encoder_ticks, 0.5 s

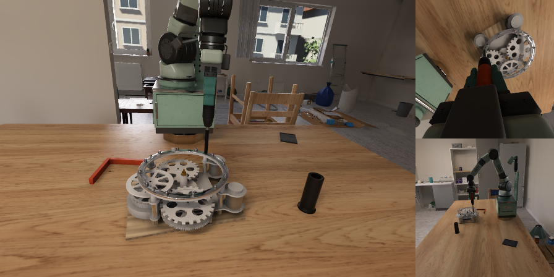R joints -41 21 -35 122 18 42 -87, 375 45 1030, 0 0 -100, 99 -16 0, 33. Camera 930 -52 1158, -90 16 -40, 15 99 6
1578,2284,1646,3441,2251,2525,1063,33

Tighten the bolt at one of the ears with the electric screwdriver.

1548,2247,1603,3424,2219,2576,1079,0
